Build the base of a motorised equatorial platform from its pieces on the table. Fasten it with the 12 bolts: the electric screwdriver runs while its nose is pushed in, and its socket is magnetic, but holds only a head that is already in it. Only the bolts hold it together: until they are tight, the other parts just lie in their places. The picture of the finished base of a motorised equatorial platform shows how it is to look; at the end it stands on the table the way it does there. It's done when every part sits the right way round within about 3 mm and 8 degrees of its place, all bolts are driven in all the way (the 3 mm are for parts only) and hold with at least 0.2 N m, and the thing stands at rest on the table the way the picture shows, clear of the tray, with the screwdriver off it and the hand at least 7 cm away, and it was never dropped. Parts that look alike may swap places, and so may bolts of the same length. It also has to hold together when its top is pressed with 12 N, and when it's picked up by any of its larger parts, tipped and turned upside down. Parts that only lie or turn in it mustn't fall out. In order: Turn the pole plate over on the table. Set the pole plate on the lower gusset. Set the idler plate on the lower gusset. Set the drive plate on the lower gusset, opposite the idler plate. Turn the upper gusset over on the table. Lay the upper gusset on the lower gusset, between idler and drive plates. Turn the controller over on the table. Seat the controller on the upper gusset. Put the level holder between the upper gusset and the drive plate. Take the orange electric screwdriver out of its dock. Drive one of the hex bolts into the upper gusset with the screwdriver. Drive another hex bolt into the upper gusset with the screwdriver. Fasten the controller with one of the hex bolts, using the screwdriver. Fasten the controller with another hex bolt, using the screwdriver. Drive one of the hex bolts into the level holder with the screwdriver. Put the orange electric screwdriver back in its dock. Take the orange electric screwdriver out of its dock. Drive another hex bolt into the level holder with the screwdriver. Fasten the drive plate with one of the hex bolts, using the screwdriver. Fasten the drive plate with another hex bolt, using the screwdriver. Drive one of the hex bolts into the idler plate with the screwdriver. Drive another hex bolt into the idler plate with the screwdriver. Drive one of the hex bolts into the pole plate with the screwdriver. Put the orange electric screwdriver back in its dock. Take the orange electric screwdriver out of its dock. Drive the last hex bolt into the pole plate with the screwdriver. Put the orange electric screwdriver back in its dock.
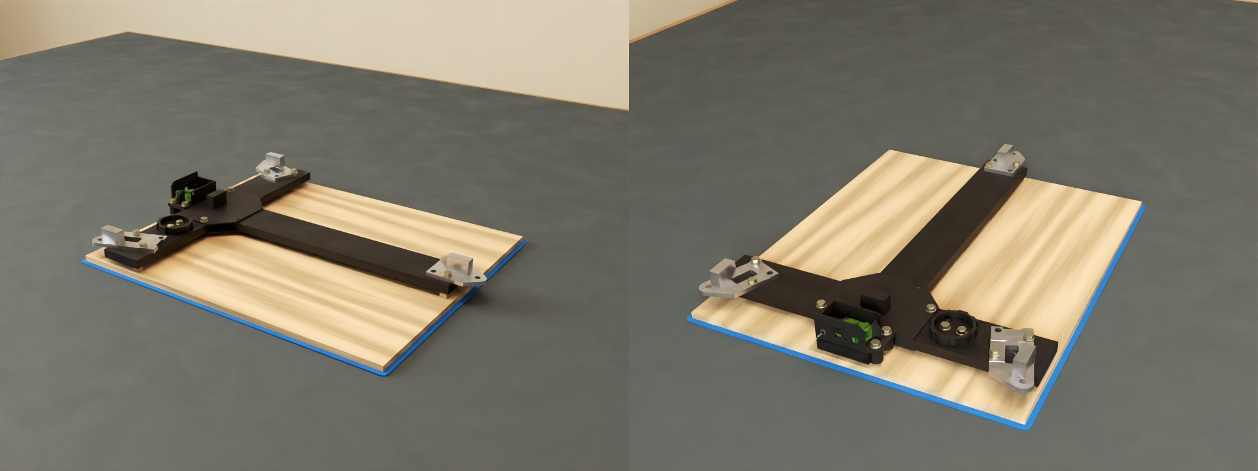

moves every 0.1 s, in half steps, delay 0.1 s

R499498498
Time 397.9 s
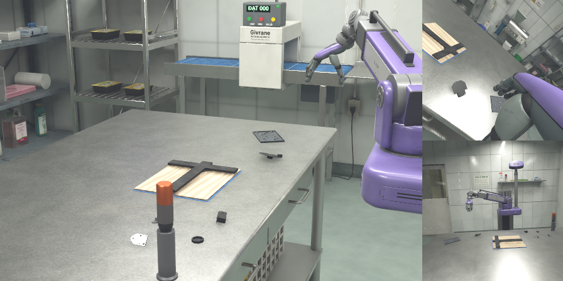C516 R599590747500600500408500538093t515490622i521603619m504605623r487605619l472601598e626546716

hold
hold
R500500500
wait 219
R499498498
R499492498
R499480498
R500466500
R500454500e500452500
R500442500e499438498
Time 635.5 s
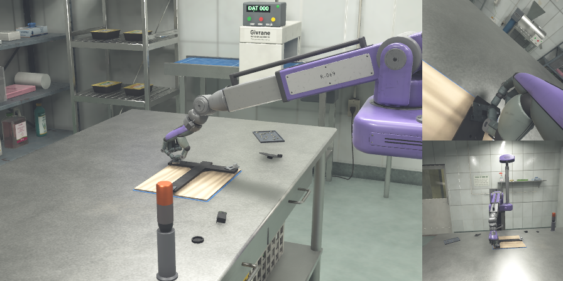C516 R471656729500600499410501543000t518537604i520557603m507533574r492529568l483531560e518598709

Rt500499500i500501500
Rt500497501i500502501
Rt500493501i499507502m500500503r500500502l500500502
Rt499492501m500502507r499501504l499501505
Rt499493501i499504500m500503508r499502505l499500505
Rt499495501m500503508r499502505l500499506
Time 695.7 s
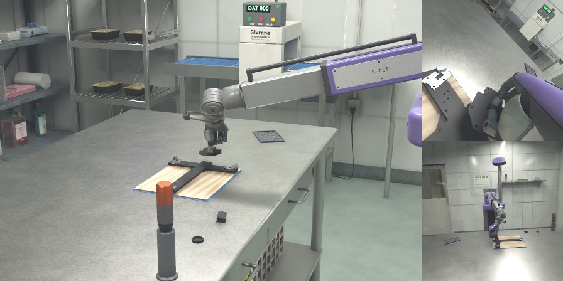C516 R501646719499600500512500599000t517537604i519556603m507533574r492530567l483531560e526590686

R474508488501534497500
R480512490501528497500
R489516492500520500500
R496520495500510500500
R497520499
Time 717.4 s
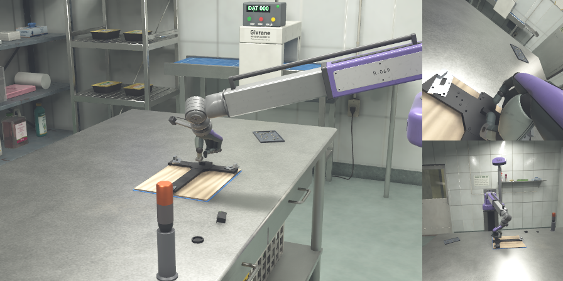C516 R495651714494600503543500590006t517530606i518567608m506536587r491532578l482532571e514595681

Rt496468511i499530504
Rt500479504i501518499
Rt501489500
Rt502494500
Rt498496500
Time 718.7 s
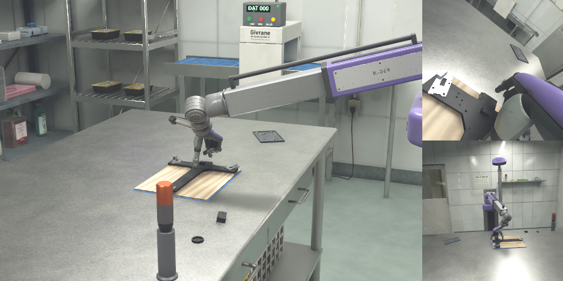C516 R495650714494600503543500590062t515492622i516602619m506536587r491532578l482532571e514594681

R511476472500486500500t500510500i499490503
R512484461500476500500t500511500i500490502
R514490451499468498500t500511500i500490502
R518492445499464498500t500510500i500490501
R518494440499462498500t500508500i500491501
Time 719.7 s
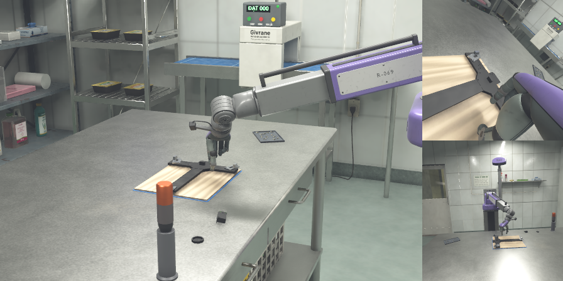C516 R503645688496600500489500599022t515517622i516573623m506536587r491532578l482532571e535589660

R520498440499462498500t500503499i500491499m500500499r500500499l500500499
R521498441500464500500t502518495i503476495m501499496r500499496l501499497
R519496442500464500500t504532487i506465487m501498496l501499496
R517496443499462498500t500498501i499510501m500500502r500500501l500500502
R517498443497462499500t498487505i497522505l500501502
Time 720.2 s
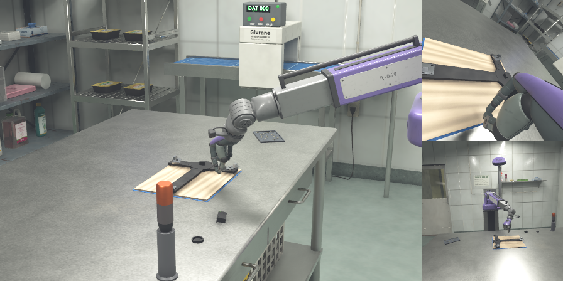C516 R507645672497600499455499589000t517538617i518549618m507535583r491531575l482531567e548589650

R517500443498462501500
R517498443500464500500l500501501
R519498442499464498500t500498500
R520496444499462498500l500500501
R520496444500462500500
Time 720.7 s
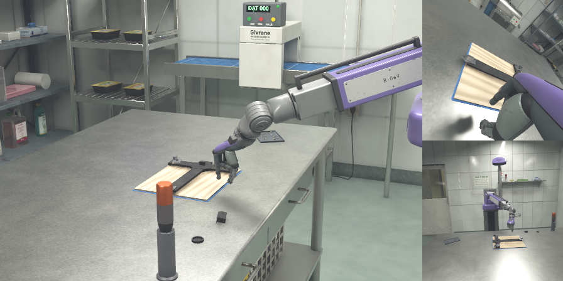C516 R512645656499600499427500568014t515524622i515571623m506536587r491531578l482532570e558588643

R519496442500462500500
R518498440500462500500
R519498442500462500500
R520500444500464500500
R519500442499462498500
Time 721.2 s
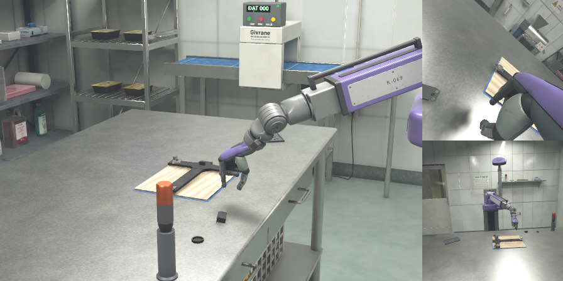C516 R517645640500600500408500539014t515524622i515571623m506536587r491531578l482532570e567587637

R517502443499464498500
R515502448500466500500
R514506456500472500500
R511510466500482500500
R507510477
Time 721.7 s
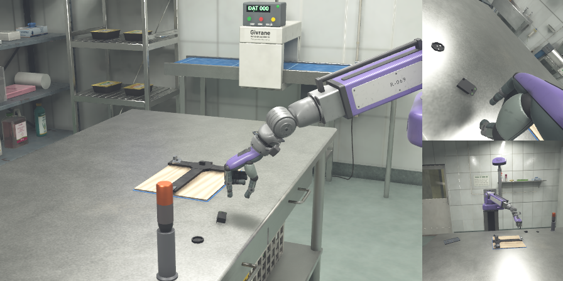C516 R521646626500600501400500510014t515524622i515571623m506536587r491531578l482532570e572588632

R505504491497498499500
R502500499
hold
R501500502500500500500
hold
R501498502
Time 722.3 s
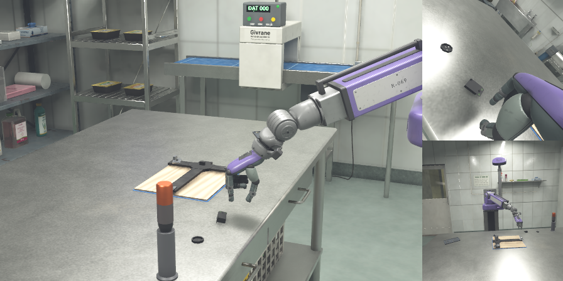C516 R521648624501600501400501508014t515524622i515571623m506536587r491531578l482532570e572589630

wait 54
R497492499498500501500
R494484496496500500500
R489486496488500497500
R485492496478498495500
R485496496469498495500
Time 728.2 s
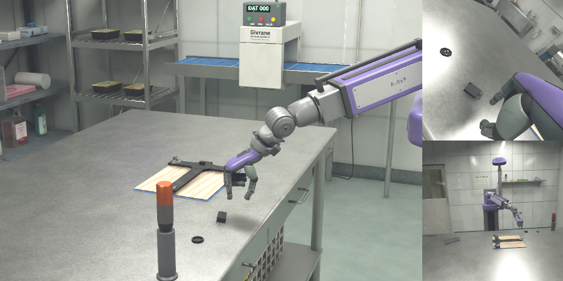C516 R520645623502600496400502508014t515524622i515571623m506536587r491531578l482532570e570587631

R483496497463498496500
R482498495462498498500
R482498495461498501500
R482500495460500504500
R482502495461502505500
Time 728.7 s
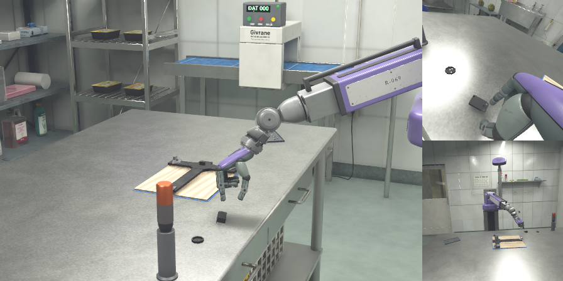C516 R515645620505593465400507504014t515524622i515571623m506536587r491531578l482532570e564590642

R484504494461502507500
R486508493462502509500
R487508495469504510500
R489512496475506508500
R494518496485504505500
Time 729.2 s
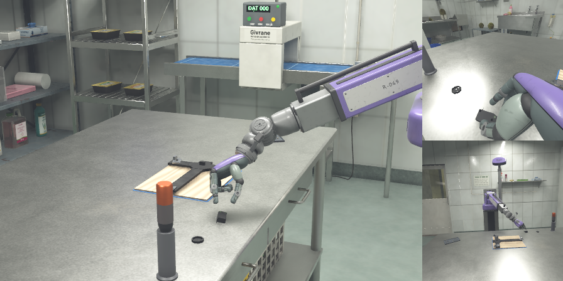C516 R510646617498577436400501504014t515524622i515571623m506536587r491531578l482532570e562600650

R498526496
R500520500498500501500
hold
hold
hold
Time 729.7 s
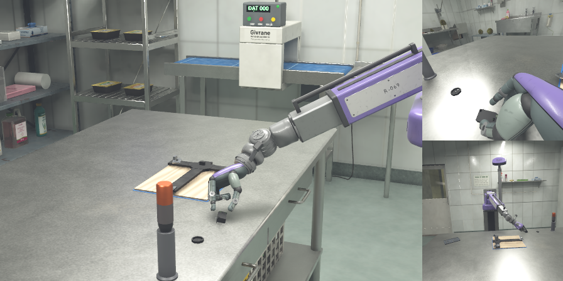C516 R509651616496572431400500506014t515524622i515571623m506536587r491531578l482532570e561607651

hold
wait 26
R503504501
R502512504
R502514504
R503512501
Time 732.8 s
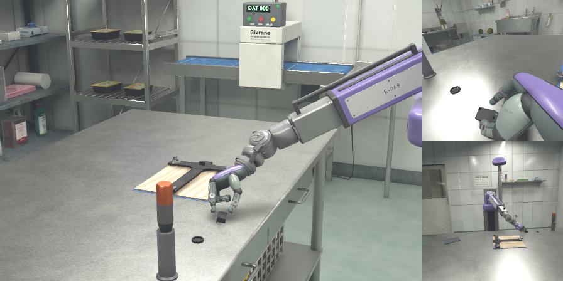C516 R509653616496572431400500506014t515524622i515571623m506536587r491531578l482532570e561608652

R502510499
R502510499
R501508502
R501508502
hold
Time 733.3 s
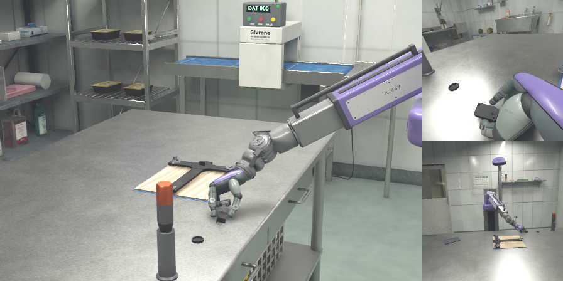C516 R509656616496572431400500506014t515524622i515571623m506536587r491531578l482532570e561611651

hold
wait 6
Rt500503500i500494499
Rt500505500i501492499
Rt500505500i501495499
Rt500504500i500499500
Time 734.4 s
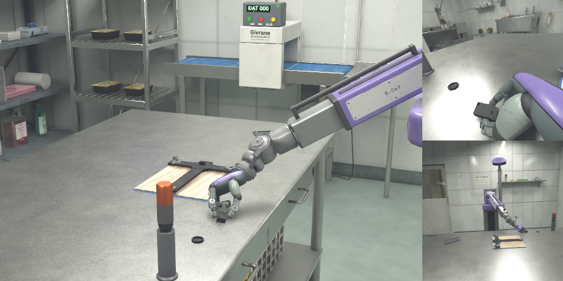C516 R509656616496572431400500506009t515527622i515566622m506536587r491531578l482532570e561611651

Rt500501499i500503500m500500499r500500499
Rt500505498i500497499m500499497r500499497l501500498
Rt500505498m500498496r500499496l501499496
Ri500496500m500498496r500499496
Rm500498496r500499496l501499496
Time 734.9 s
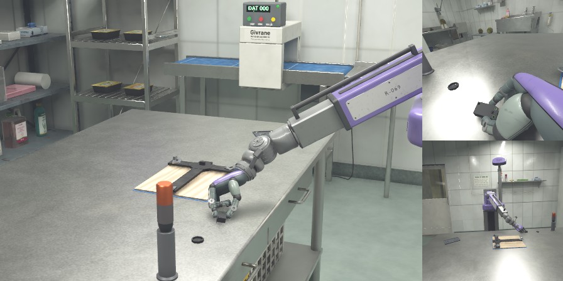C516 R509656616496572431400500506006t515530621i516565622m506535585r491531576l482532568e561611651

Rm501498496r500499496l501499496
Rt501505499i501495499m501499496r500499496
R503500501t501506499i501494499m500499496r500499496l501500497
Rt500506499m500499496r500499496
Rr500500496l501500498
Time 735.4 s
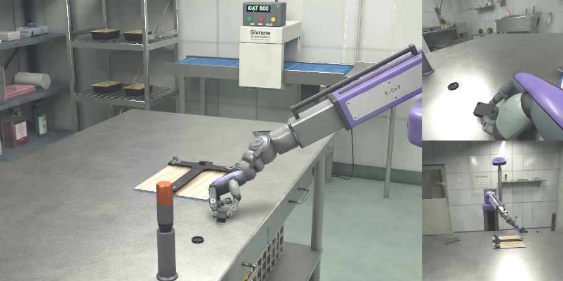C516 R509656616496572431400500506004t515530621i516565623m507533579r492529571l483531562e561611651

Rm500500497
Rr500500497
hold
R500496500507500501500
R500494500518500500500
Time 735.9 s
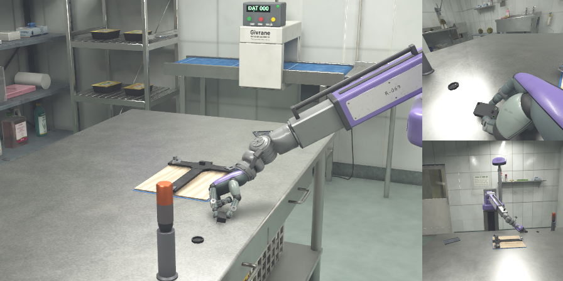C516 R509656616495573431400499506003t515531621i516565623m507533575r492529568l483530560e561611652

R501490497527500501500r500501498
R503486496534502502500t501506499
R504482498537502503500
R503482496538502502500
R501484497538502502500
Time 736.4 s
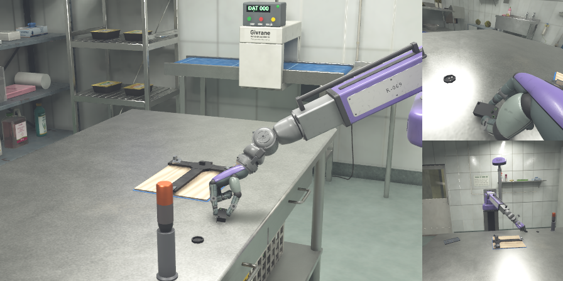C516 R509654616494589454400497506003t515531622i516565623m507533575r492529567l483530560e562603644

R501486497538502502500
R502488499538502502500
R502488499539502503500
R502490499541502503500
R502492499540502501500
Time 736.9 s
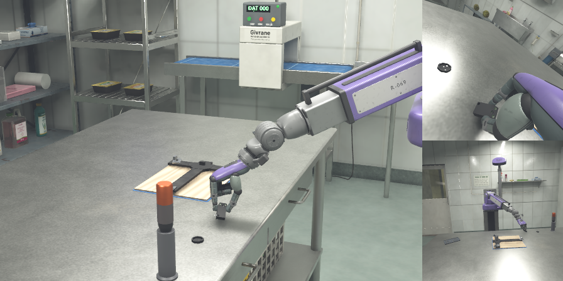C516 R509651617492599488400492506003t515531622i516565623m507533575r492530567l483530560e564596631

R502492499538504502500
R503494501538504502500
R503498501538504502500
R502498499541504503500
R502500499541506503500
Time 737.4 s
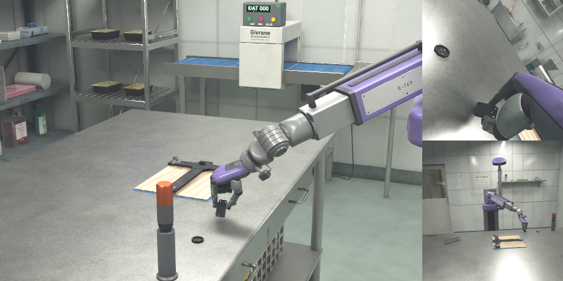C516 R509650618490597524401489506003t515531622i516565623m507533575r492530567l483530560e564595617

R502500499538506502500
R502502499538506502500
R502504499538506502500
R500506500538506502500
R499508498538506502500
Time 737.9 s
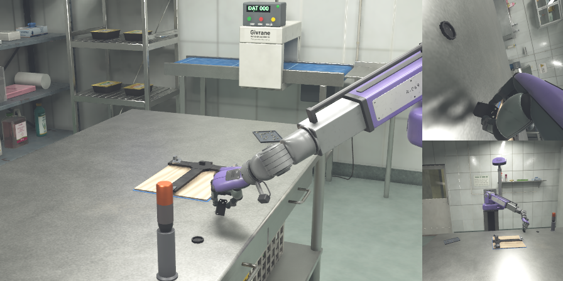C516 R509650618490581557402484507003t515531622i516565623m507533575r492530567l483530560e563601602

R501506497536506501500
R501506497533506500500
R500506496527504501500
R499504494516504501500
R501504493507502501500
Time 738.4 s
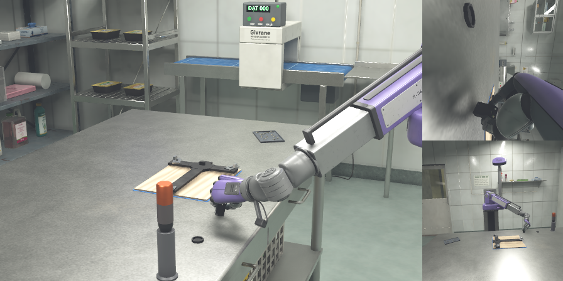C516 R509651618493561579402481506003t515531622i516565623m507533575r492530567l483530560e560612591

R502502490
R503502488
R500504487
R499506489
R500506491
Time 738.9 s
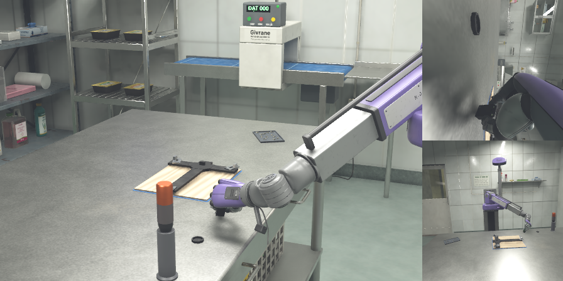C516 R508652615493560580402480506003t515531622i516565623m507533575r492530567l483530560e560614587

R500506491i501493499
R500508491
R500508491
R500508491i500494499
R501506493i500495499
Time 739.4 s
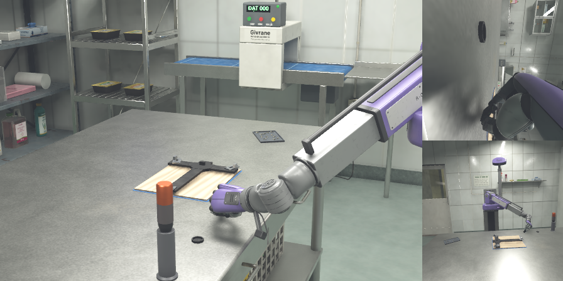C516 R508655612493560580402480506003t515531622i516564623m507533575r492530567l483530560e559616585

hold
hold
hold
hold
hold
hold
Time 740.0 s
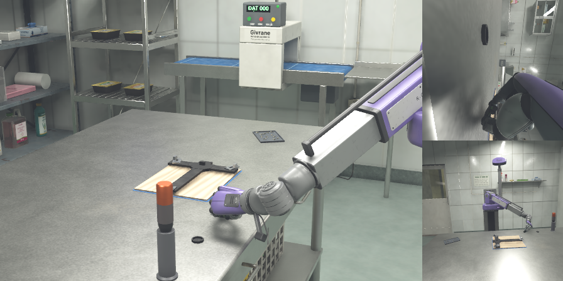C516 R508655611493560580402480506003t515531622i515564623m507533575r492530567l483530560e559617584

Rt500503499i500498500r500500499
Rt500499500i500501500r500499500l500500501
Rr499500500l499500500
Rt500499500i500501500r500500499l501500500
Rt500499500i500501500r500500499l501500500
Rt500498500i499502500
Rt500495500i499505500m500500502r500500502l500500502
Ri500505500m500500505r499501506l499501505
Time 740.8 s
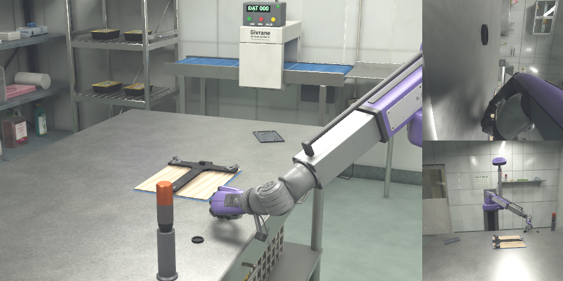C516 R508655611493560580402480506007t515528622i515567623m507533575r492529567l483530560e559617584

Rm500503509r499501504l499500504
Rm500503509r499502507l499501507
Rl500501506
Rm499501503r500501504l500502505
Rr500500502l500501503
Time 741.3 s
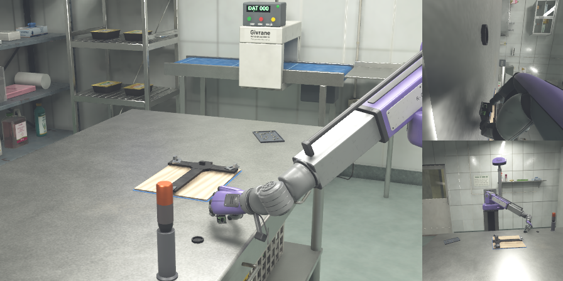C516 R508655611493560580402480506014t515524622i515571623m507535585r491531576l482531568e559617584

Rm500501501r500500501
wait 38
R501494502
R501488502
R503478501
R503470501
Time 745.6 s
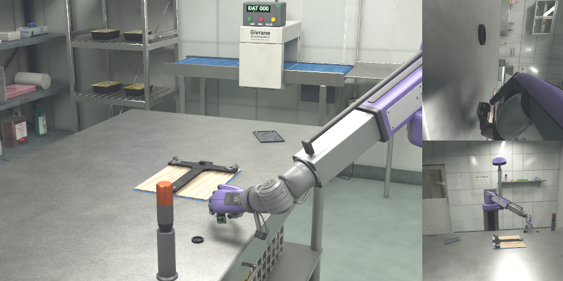C516 R508654611493560580402480506015t515524622i515571623m507536586r491531578l482532570e559616584

R503470501
R501472502
R501480502
hold
hold
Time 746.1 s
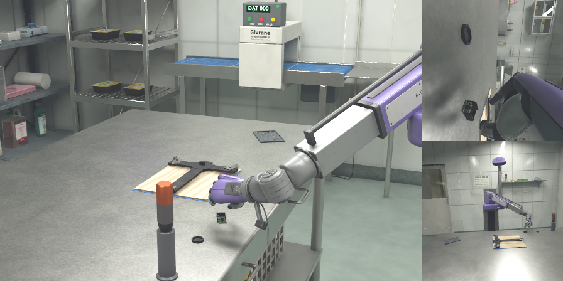C516 R508648611493560580402480506015t515524622i515571623m507536586r491531578l482532570e560610584

hold
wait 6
R502498499 B501500500
R505498497 B502499500
R508498494 B504498500
R510498493 B506498500
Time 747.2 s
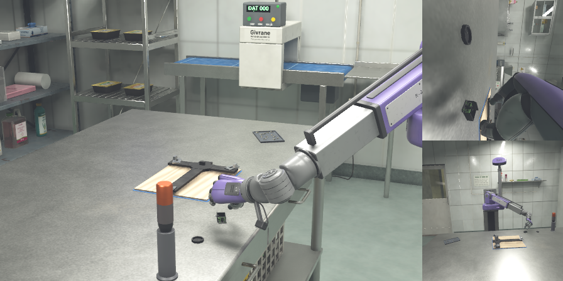C516 R509648611493560580402480506015t515524622i515571623m507536586r491531578l482532570e560610584

R511498490 B507497500
R513500490 B508496500
R516498488 B509496500
R517498485 B511496500
R518498482 B512496500
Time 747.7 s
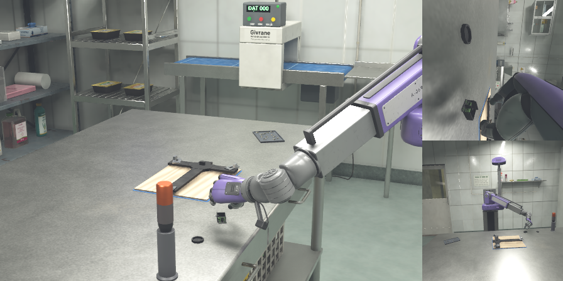C516 R509648611493560580402480506015t515524622i515571623m507536586r491531578l482532570e559610585

R520500482 B513495500
R522498481 B513494500
R524498480 B514494500
R525498479 B515494500
R523500478 B515494500
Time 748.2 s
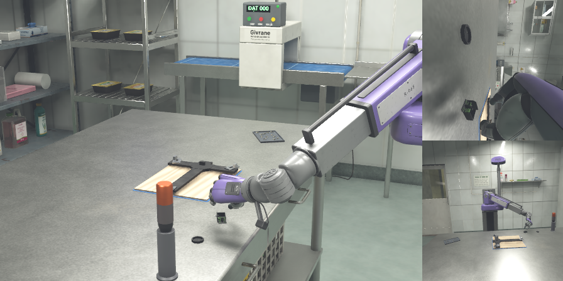C516 R509648611493560580402480506015t515524622i515571623m507536586r491531578l482532570e559610586

R523498478 B515494500
R523498478 B515494500
R524498480 B515494500
R524498480 B514494500
R522498481 B514495500
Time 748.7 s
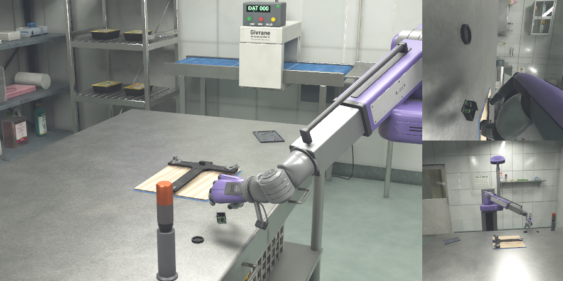C516 R508648611493560580402480506015t515524622i515571623m507536586r491531578l482532570e558610587

R522498481 B513495500
R520500482 B512495500
R519498484 B512495500
R517498485 B511496500
R514498487 B509496500
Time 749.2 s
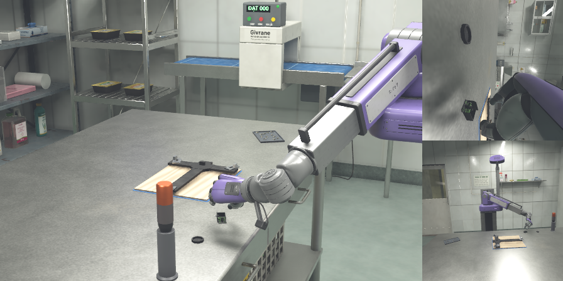C516 R508648611493560580402480506015t515524622i515571623m507536586r491531578l482532570e557610588

R513498490 B507497500
R512498492 B506498500
R508498494 B505498500
R505498496 B504498500
R504498498
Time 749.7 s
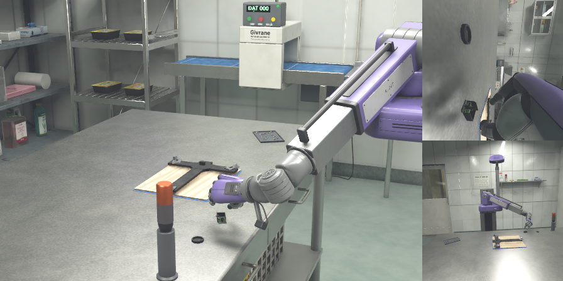C516 R508648612493560580402480506015t515524622i515571623m507536586r491531578l482532570e556610588

hold
hold
hold
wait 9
Rt500497501i499504500
Rt500488502i499514500
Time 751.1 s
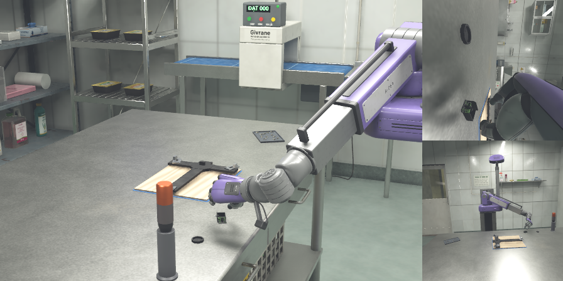C516 R508648611493560580402480506015t515524622i515571623m507536586r491531578l482532570e556610588

Rt500476501i500524497
Rt500472499i501526495
Rt500478498i501518496
hold
hold
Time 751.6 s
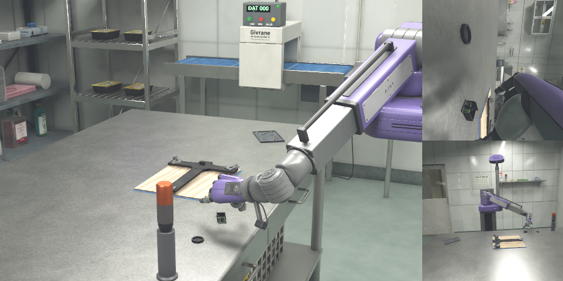C516 R508648611493560580402480506061t515493623i515602619m507536587r491531578l482532570e556610588

hold
Ri500501500
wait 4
R500494500t500503500i500498501
R497482499t501506500i500495502
R497474499498494501500t501509500i500492502
R498480501496486500500t500510500i500491503
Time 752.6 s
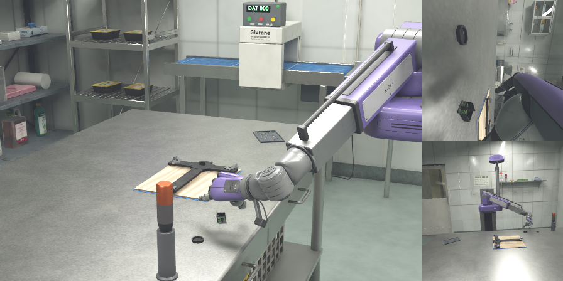C516 R508645611493560580402480506059t515494622i515600620m507536587r491531578l482532570e556608588

R500490500493478499500t500509499i500491500
R500494500492470497500t500510492i500491496
R501496502490464498500t500511487i500491490
R499496503490462498500t500509487i500491486
R499496503489464496500t501509491i501491488
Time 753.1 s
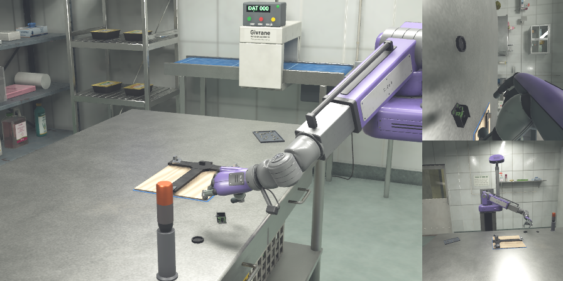C516 R507643610475566571403482482034t515512612i515584615m507536587r491531578l482532570e562603597

R499496503489464496500t501509494i501490493
R500496500489462496500t502510496i502490498
R498496501490462494500t501505498i501496498r500500499
R497498504490462494500t501513496i502488495m500499497r500499496l501500498
R497496504490464494500t502520492i504481490m500498496l501499496
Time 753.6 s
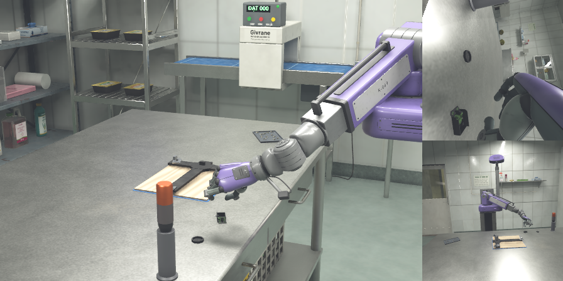C516 R506643610457573553414484452015t517524604i517572605m507536586r491531578l482532570e568599612

R499496503492464493500t502520492i504481491m500498496r500499496l502499496
R497498504494462492500t499492503i498508505m500501503r500501503l500501502
R497498504494464492500i497515508r500501503l499501502
R497498504494468492500l499501504
R496498502494470492500i498505501r500500501
